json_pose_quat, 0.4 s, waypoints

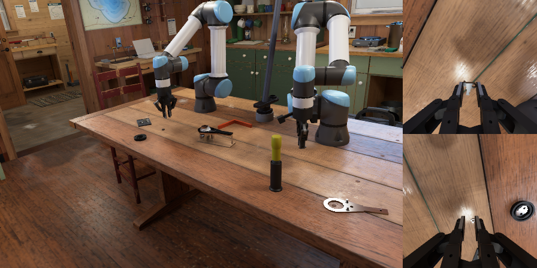R 452 -309 112, 0 1 -100, 97 -23 0, 18. L 349 422 100, 0 1 -100, -78 -62 -1, 24. Camera 1416 995 641, -63 -68 -38, -71 70 -8
{"right": {"position": [0.452, -0.309, 0.112], "rotation": [0.004, -0.786, -0.619, -0.004], "gripper": 0.018}, "left": {"position": [0.349, 0.422, 0.100], "rotation": [0.006, -0.901, 0.433, 0.002], "gripper": 0.024}}

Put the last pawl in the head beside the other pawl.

{"right": {"position": [0.444, -0.379, 0.101], "rotation": [0.001, -0.818, -0.576, 0.000]}, "left": {"position": [0.361, 0.298, 0.113], "rotation": [0.002, -0.877, 0.480, -0.002], "gripper": 0.021}}
